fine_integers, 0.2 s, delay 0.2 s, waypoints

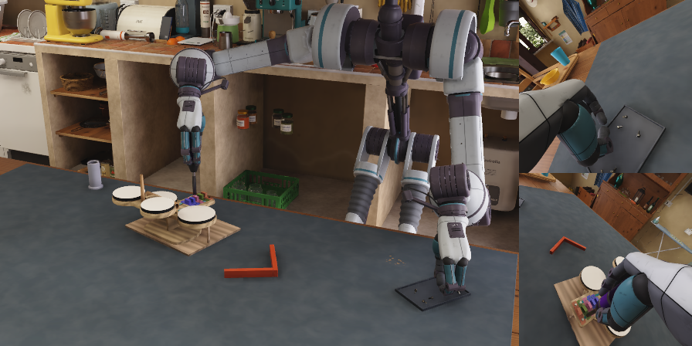R 630 -410 954, -1 2 -100, 94 34 0, 24, tips 22 35 153, 33 78 154, 9 82 154. L 753 330 788, 4 -2 -100, -88 -47 -3, 0, tips 24 -45 133, 27 -72 135, 8 -54 93. Base. Camera 2017 472 1547, -84 -41 -37, -44 90 0
62981,-40960,95363,-17943,-25548,-202,2449,2179,3537,15290,3295,7810,15410,884,8241,15362,75297,32993,78841,-26910,16071,-694,0,2414,-4490,13345,2705,-7164,13521,843,-5429,9265,0,0,0

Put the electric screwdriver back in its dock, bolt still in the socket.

63041,-41099,95299,-17932,-25538,-251,1015,2165,6051,14488,3191,7058,15132,880,6560,14683,75261,32936,78928,-26909,16070,-697,0,2423,-4528,13306,2703,-7095,13545,888,-5486,9287,55,-48,-4
